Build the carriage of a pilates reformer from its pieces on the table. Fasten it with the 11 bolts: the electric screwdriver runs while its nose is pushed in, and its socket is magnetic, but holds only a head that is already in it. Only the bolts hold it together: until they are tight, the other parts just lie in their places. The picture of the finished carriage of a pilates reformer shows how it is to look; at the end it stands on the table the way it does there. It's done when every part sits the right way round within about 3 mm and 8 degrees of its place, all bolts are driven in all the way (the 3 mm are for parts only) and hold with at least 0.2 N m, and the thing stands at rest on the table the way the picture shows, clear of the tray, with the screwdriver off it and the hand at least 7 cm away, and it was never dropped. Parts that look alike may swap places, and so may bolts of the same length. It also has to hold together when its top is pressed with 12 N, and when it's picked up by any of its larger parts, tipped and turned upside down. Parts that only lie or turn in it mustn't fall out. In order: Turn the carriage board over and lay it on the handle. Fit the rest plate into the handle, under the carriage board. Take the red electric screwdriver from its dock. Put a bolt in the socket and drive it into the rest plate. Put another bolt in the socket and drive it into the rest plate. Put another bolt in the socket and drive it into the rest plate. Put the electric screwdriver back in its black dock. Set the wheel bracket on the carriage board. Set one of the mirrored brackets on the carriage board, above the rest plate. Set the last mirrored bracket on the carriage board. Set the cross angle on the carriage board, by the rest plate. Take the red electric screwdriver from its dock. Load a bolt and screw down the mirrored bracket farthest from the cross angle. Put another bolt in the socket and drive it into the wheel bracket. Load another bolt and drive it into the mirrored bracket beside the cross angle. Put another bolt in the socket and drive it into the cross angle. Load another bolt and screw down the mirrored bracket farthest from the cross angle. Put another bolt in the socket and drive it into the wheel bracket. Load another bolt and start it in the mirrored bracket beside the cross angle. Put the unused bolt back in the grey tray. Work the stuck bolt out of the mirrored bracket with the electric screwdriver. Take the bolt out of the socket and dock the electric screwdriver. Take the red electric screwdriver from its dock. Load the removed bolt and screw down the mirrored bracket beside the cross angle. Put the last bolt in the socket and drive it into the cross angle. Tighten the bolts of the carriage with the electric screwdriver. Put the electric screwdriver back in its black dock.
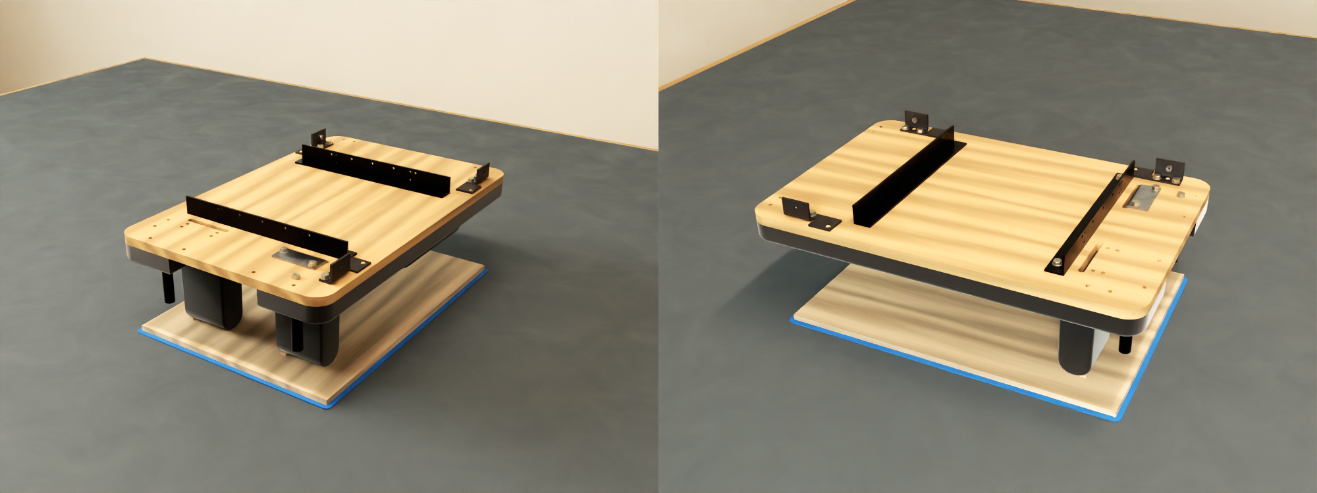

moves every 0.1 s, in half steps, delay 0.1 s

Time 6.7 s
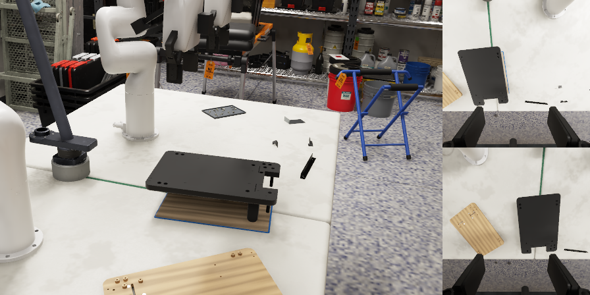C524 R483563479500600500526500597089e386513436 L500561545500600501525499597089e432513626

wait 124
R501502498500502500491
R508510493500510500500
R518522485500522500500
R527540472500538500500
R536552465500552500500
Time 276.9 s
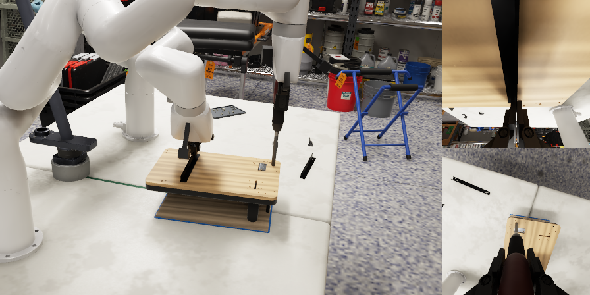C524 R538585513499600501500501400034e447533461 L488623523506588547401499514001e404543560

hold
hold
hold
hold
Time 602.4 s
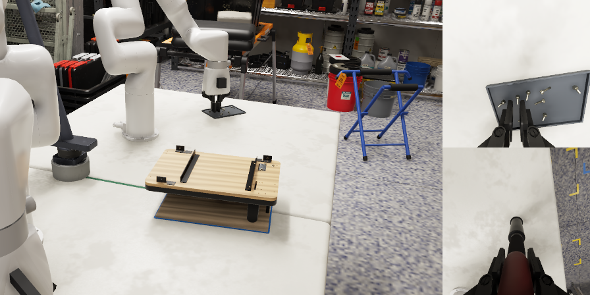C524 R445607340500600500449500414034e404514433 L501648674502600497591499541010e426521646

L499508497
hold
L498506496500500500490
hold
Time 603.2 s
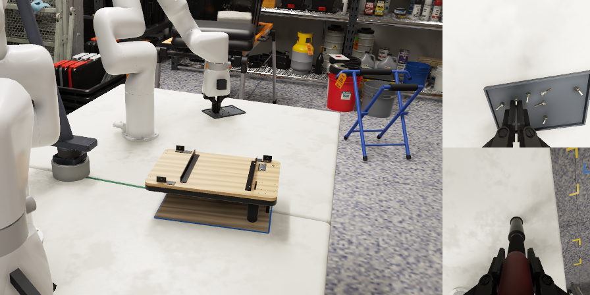C524 R445607340499600500449500414034e404514433 L501648674502600498591499541003e426521646

hold
hold
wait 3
L501500498
L501494498
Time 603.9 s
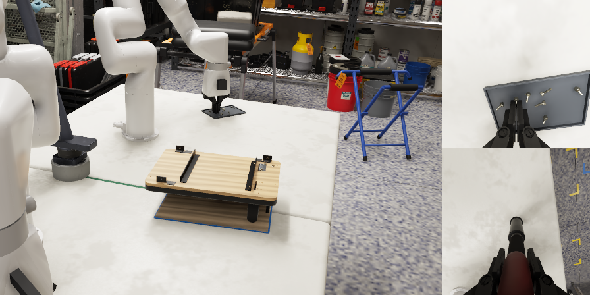C524 R445607340499600500449500414034e404514433 L501648674502600498591499541002e426521646

L500484500
L499476502
L499478502
L500484500
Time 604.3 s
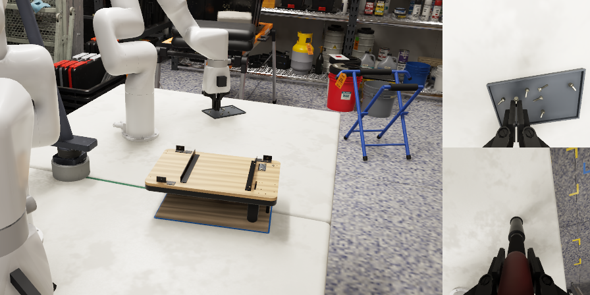C524 R445607340499600500449500414034e404514433 L501644674502600498591499541002e424520643

hold
L500496500
hold
hold
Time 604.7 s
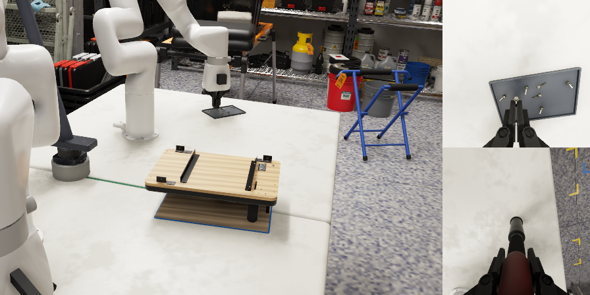C524 R445607340499600500449500414034e404514433 L501643674502600498591499541002e423520643

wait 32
R500496500 L500492500
R500490500 L499484497500504500500
R500478500 L500476491499514502500
R501462498 L502472480501524503500
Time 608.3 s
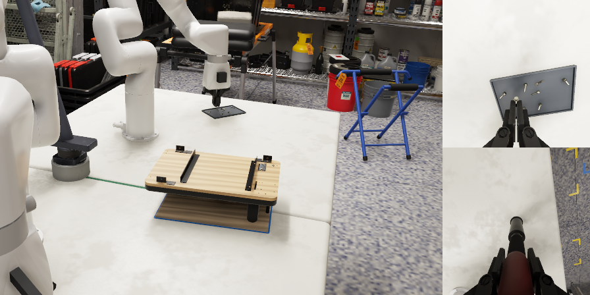C524 R445606341499600501449500414034e404514433 L501640674502600497593499537002e421520641

R500442496 L505466471503542502500e460510498
R499428497 L504470461503556502500
R499416497 L502474453503568502500
R501414498 L504478445504574500500e457526515
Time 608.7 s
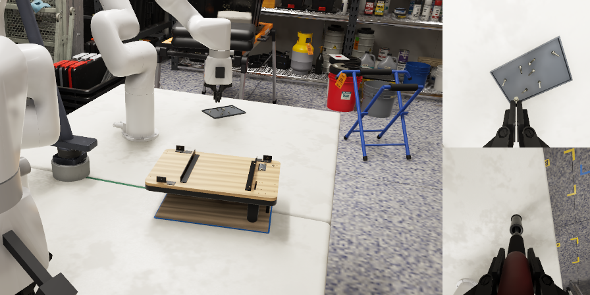C524 R445590340500600500449500414034e402513436 L502633664501600500600499493002e412523641

R506412506 L505478443505580499500
R512420516 L504480445504580500500
R522434533502496501500 L504478445503582499500e464534523
R533450547500494500500 L504478445504578498500
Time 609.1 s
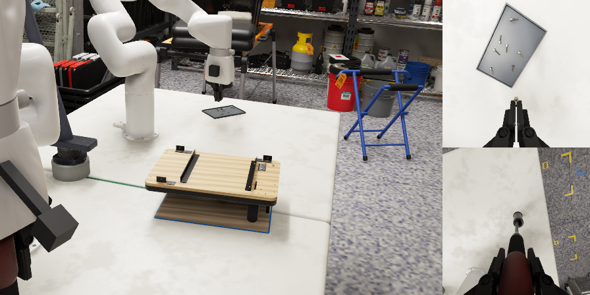C524 R448576344500600500450500414034e401512440 L503629654502600503583499444002e403529645

R546472565500494500500 L506478446502578497500e469538526
R551484580500492500500 L505478443502580497500
R558492588500490500500 L504476445502580497500e478544534
R555494585499492502500 L502480444502578497500
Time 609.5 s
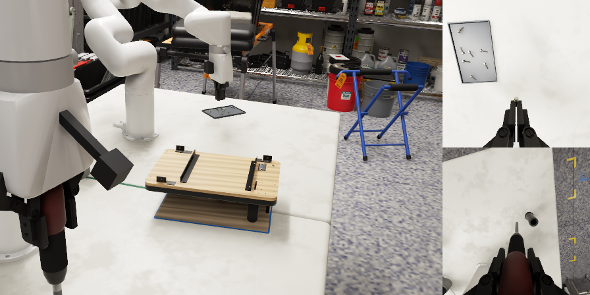C524 R458572360500600500455500411034e398511448 L504624642507600502538499407002e397538651

R557494585502492501500e494500538 L505478443500578496500
R558494588502492501500 L506480441500580496500
R558494588500492500500 L507480444499580495500e509542544
R558492588500492500500 L506480446498578496500
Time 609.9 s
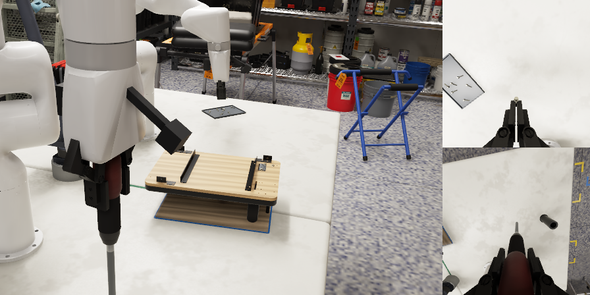C524 R470571378499600500460500408034e397511455 L505620630511599498480500402002e396546659

R560492589500490500500 L504480445498578496500
R558496588500490500500 L502480444498580496500e532534546
R560498592501490498500 L503480442495582497500
R559494586501492498500 L505478443495580497500
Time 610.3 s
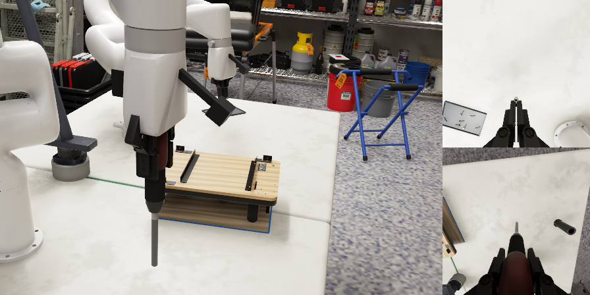C524 R482571397499600500467500406034e395512459 L506615619510599489429499430002e402553668

R555492585500492500500 L503478442495578497500e561520542
R557490585500492500500 L504478445497576498500
R551492591500492500500 L504482440493574501500e577514535
R545492595503492499500 L504484436488570500500
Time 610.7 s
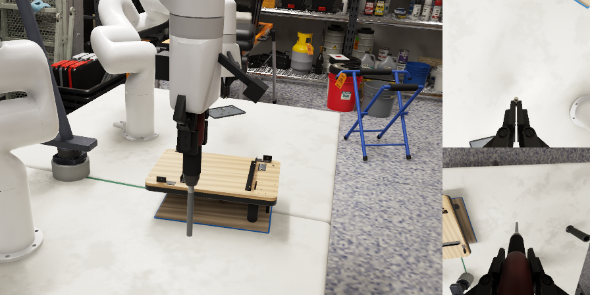C524 R493569416499600500472499404034e397512459 L507611606503598482402499480002e416557676

R533492599501490498500 L504490429479558500500
R522494598500492500500 L505494415472548500500e577528523
R514492600500492500500 L506502404463534504500
R511492603500492500500 L506508397457524508500
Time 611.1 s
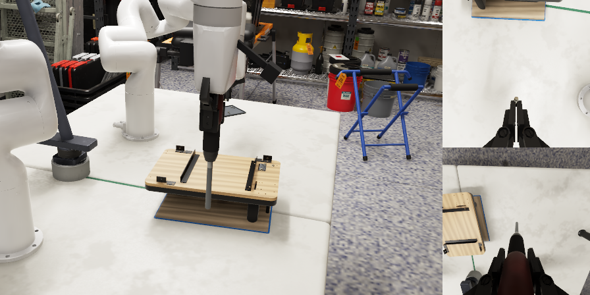C524 R499568440499600500479500402034e395512461 L509610586491591460402498519002e433562681

R509492606500490500500 L506510393453518510500e577554514
R509494606500490500500 L507510391452516512500
R513492606501492498500 L507512387450516515500
R513494606500492500500 L508510389452514516500e592576492
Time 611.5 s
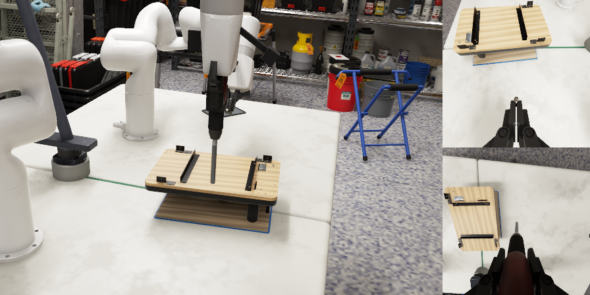C524 R500567462500600500485500401034e394512463 L511612563476571434405498532002e452572683

R513496606502490501500 L509510388452514516500
R508496608502490501500 L508510389452514516500
R506494602500492500500 L507510391454514520500
R508492603500492500500 L507512396456514521500
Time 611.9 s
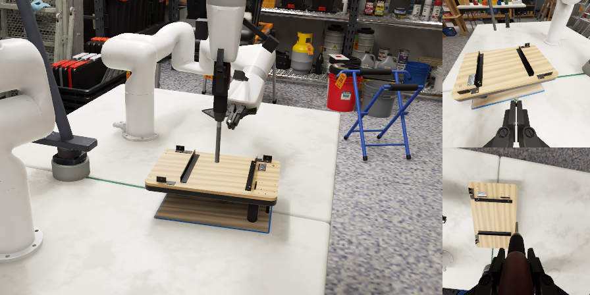C524 R502566482499600500491500400034e398512461 L513614543462546420409499542002e472591677

R511492605500490500500 L497512400461512519500e575568441
R512494601500492500500 L492508413470508517500e559532449
R511494594503492499500 L489506427480506511500e551510455
R508492583501492498500 L486508444487502506500e538500466
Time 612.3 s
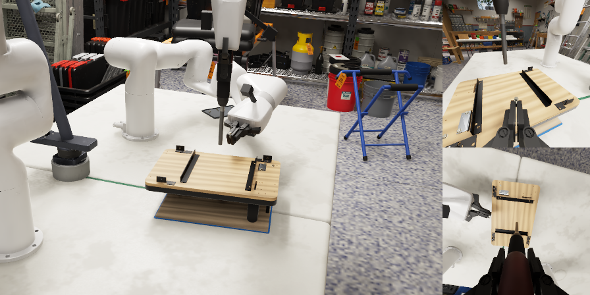C524 R503565504499600500497500400034e410513456 L511617523450522416414499551002e487600665

R506492563 L490504462494500503500
R504496546500496500500 L489504475
R505498524e527508490 L497502489
R501500510
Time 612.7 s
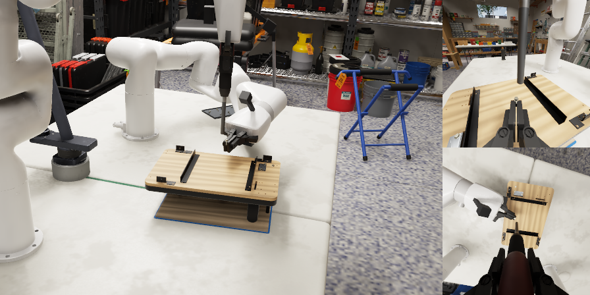C524 R504564514500600500500500400034e419515454 L509618517450518416414499551002e490600662

hold
hold
hold
hold
hold
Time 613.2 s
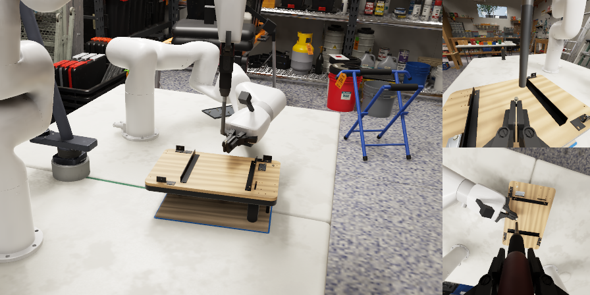C524 R504565514500600500500500400034e419515454 L509617517450518415414499551002e490600662

hold
hold
Le507464499
Le515422497
Le518400492
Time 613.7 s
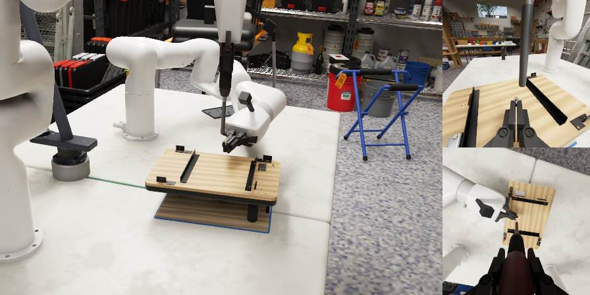C524 R504564514500600500500500400034e419515454 L509617517450518416414499551002e492592662

Le513400485
Le510402478
Le507400472
Le502402464
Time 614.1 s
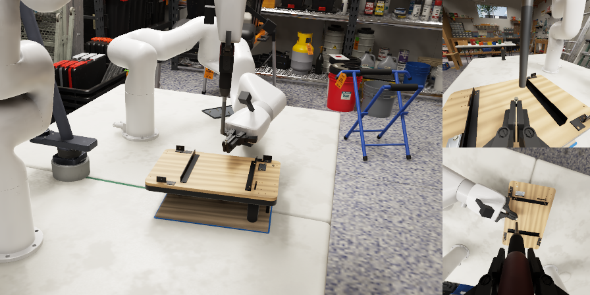C524 R504565514499600500500500400034e419515454 L509617517450518415414499551002e494572657

L500500500e499404458
Le495406449
Le491406439
Le484408431
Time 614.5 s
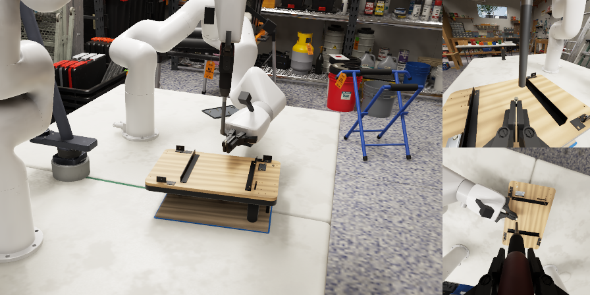C524 R504565514499600500500500400034e419515454 L509617517450518415414499551002e493551646

Le481416425
Le477420415
Le472430412
L500500500e471442414
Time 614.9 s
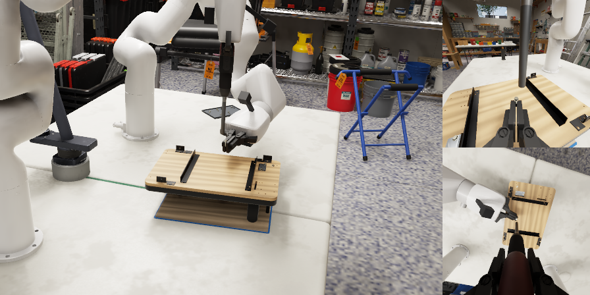C524 R504565514499600500500500400034e419515454 L509617517450518415414499551002e489535630

Le471452414
Le474466425
hold
L500500500
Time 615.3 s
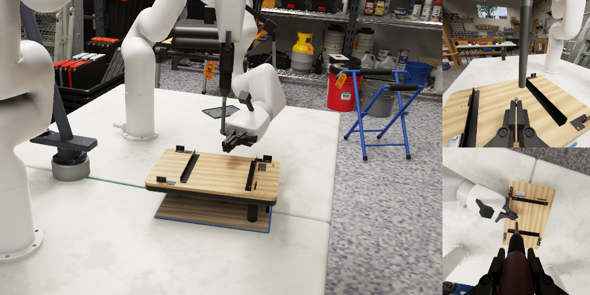C524 R504564514500600500500500400034e419515454 L509617517450518415414499551002e484528615

hold
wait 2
L500500500
hold
hold
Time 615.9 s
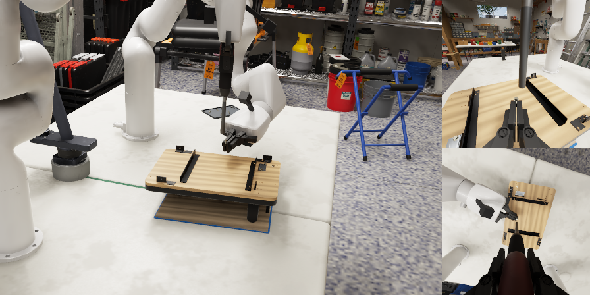C524 R504564514500600500500500400034e419515454 L509617517450518415414499551002e484528615

hold
hold
hold
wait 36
L497496501
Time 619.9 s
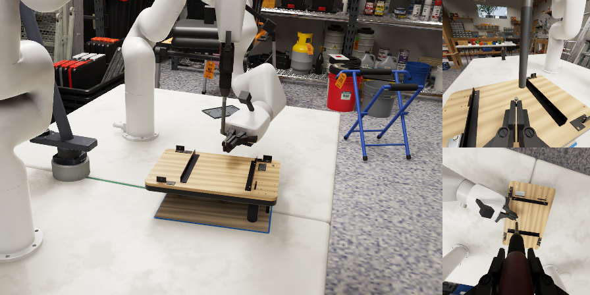C524 R504564514500600500500500400034e419515454 L509617517450518415414499551002e484528616

L493490501
L489486499
L488486498e488492509
L491488500
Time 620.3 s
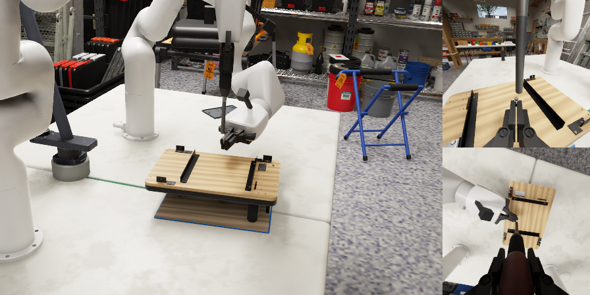C524 R504565514500600500500500400034e419515454 L507615517450518415414499551002e482526616

L497490501
L498492499
L500496500
hold
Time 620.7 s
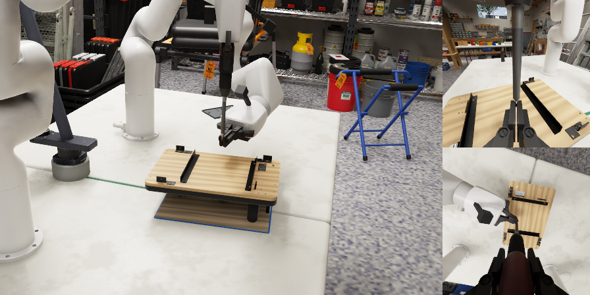C524 R504564514500600500500500400034e419515454 L507613517450518415414499551002e481525617

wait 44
L500498500
L500496500
L501498503
hold
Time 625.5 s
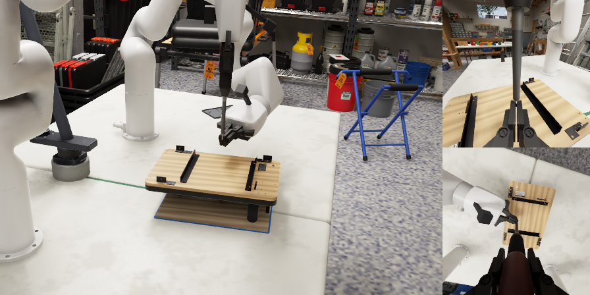C524 R504564514500600500500500400034e419515454 L507613517450518415414499551002e480525617

L501500503
R500498500
L500498500
R500498500500506500500 L499498497
R501498498500522500500
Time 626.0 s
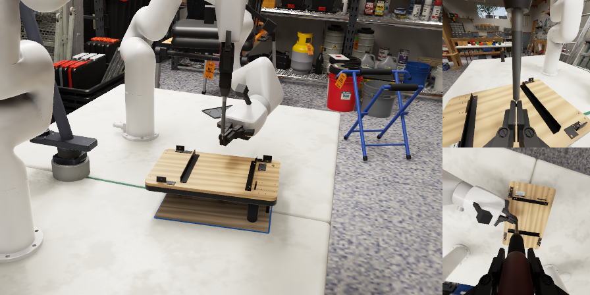C524 R504564514500600500498500400034e419515454 L507613517450518415414499551002e480525617

R503500499500538500500
R503500499500546500500
R501500498500548500500
R500500500499546497500
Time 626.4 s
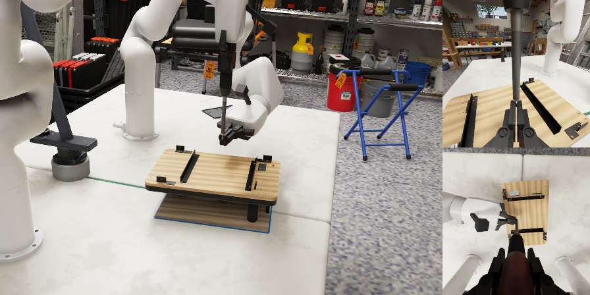C524 R505564514499600500468500405034e419515454 L507613517450518415414499551002e480525617

R499500502499546497500
R502498501499546497500
R503498499501548498500
R503498499501548498500
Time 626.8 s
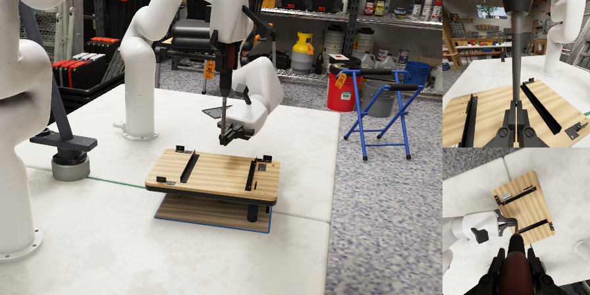C524 R505565515500600500438500422034e418515455 L507613517450518415414499551002e480525617

R500498500499546497500
R500498500499542497500
R500498500499542497500
R501498498501538498500
